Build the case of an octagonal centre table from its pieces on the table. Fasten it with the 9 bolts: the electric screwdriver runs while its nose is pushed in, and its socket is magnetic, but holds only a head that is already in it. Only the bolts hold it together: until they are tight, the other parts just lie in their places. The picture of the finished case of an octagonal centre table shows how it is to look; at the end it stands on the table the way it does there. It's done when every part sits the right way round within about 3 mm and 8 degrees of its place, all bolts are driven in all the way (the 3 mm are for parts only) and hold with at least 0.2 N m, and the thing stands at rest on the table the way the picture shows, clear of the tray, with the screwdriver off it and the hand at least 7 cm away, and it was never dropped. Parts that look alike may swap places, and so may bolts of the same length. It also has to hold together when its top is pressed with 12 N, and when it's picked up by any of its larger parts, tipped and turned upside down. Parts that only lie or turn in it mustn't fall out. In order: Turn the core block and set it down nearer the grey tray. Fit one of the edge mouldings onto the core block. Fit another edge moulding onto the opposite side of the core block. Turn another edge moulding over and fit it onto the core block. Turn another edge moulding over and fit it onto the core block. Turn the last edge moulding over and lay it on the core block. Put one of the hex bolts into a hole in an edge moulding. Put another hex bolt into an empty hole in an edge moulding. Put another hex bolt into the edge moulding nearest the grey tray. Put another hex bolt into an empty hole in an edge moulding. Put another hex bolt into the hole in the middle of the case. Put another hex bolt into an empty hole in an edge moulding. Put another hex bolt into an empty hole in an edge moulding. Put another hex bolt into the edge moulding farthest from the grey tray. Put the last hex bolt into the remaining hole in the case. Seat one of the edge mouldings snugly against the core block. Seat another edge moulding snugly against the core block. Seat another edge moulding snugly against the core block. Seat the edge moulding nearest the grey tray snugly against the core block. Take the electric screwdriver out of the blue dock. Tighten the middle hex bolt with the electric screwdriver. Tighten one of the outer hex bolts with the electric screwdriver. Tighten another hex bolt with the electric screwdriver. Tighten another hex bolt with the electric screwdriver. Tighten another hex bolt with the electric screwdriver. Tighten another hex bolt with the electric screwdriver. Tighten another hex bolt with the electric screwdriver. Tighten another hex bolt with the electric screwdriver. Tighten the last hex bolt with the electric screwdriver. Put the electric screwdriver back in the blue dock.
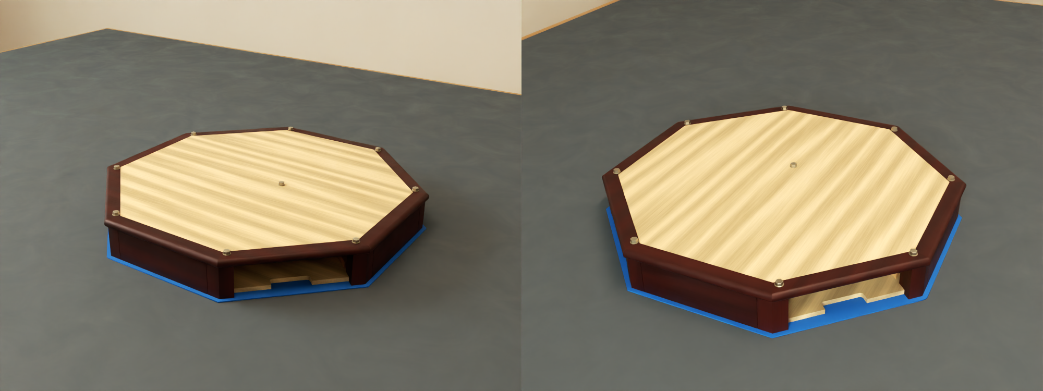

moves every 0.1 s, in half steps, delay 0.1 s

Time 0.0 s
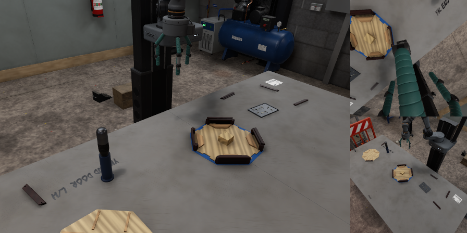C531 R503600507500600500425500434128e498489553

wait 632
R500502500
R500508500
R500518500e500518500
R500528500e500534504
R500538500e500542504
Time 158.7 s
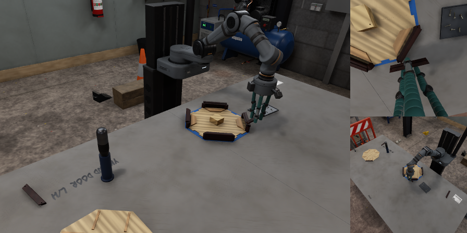C531 R600660513499600500535500594032e574563560

R434504443500498500500
R444508452498496500500
R464516469
R481524483
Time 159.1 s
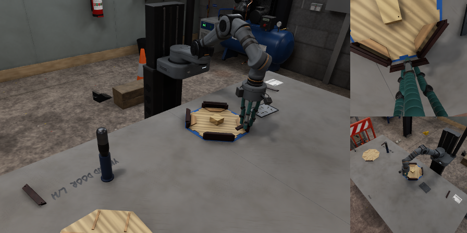C531 R586662501500600500533500594032e565565552

R496520494
R500510500500500500500
R500502500
hold
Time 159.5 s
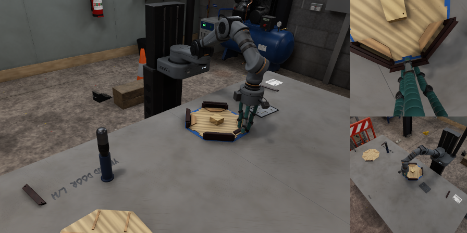C531 R585665500500600500532500595032e564567550

hold
hold
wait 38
R500504500
R498514502500498500500
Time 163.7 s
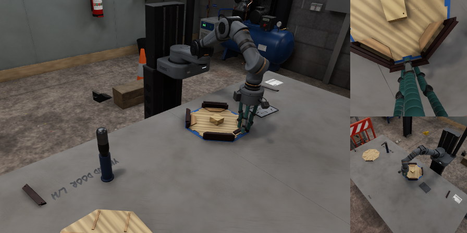C531 R585665500500600500533500595032e564567550

R496518504
R494512504
R496504504
hold
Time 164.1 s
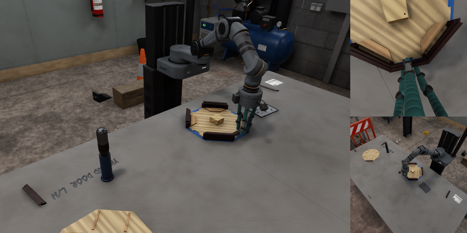C531 R584668501500600500532500595032e564567549

hold
hold
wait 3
R500500500500500500514
R500500500500500500506
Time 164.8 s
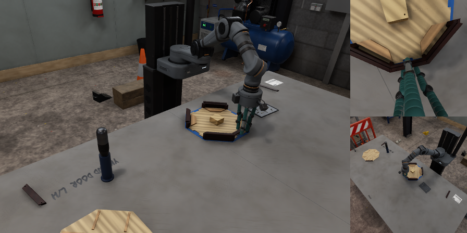C531 R584668501500600500532500595032e564567549

hold
hold
R500500500500500500506
hold
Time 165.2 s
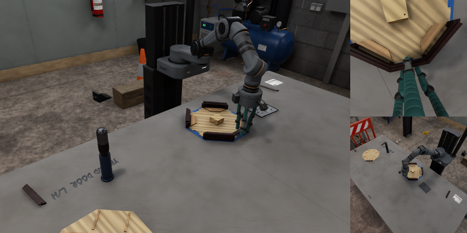C531 R584668501500600500532500595038e564567549

hold
hold
hold
R500498500
R498490500
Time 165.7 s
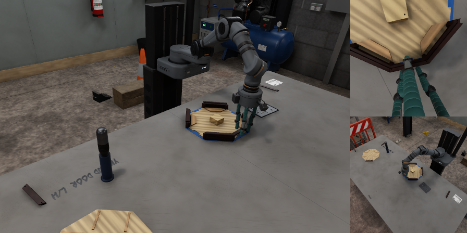C531 R584668501500600500532500595044e564567549

R498474500500500500505
R493464509
R482462523
R470468532500500500496
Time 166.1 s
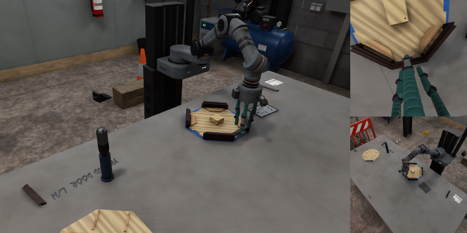C531 R583662502500600500532500595049e563564551

R470476534
R476486528
R487494513502500502500
hold
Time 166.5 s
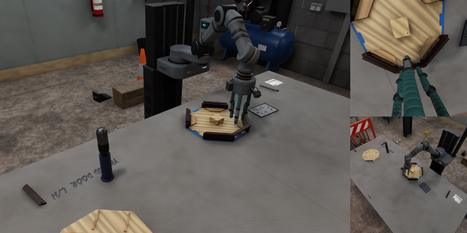C531 R577658509500600499532501595046e559557558

hold
hold
hold
hold
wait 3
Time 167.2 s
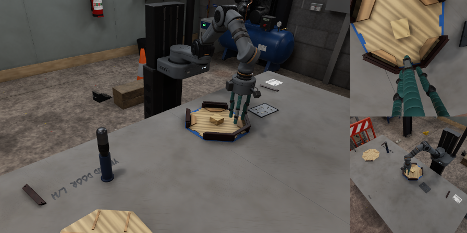C531 R577658508499600500532500595046e559557558

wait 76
R505492508500498500500
R514482521500496500500
R527482544500486500500
R541494567500474500500
R548504579500468500500
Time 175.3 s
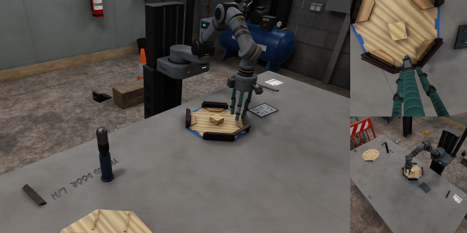C531 R580655513500600500527500596046e561554562

R552504582500466500500
R552504584502466500500
R552504584502466502500
R554504582502466500500
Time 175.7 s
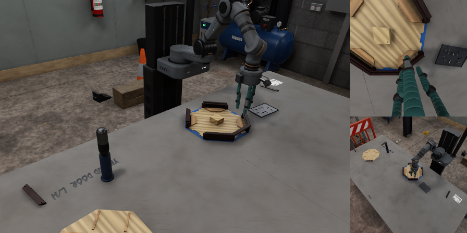C531 R591656531500600500502500600046e567549574

R554504582502466500500
R554504584500464500500
R552504584500464500500
R552502584502466500500
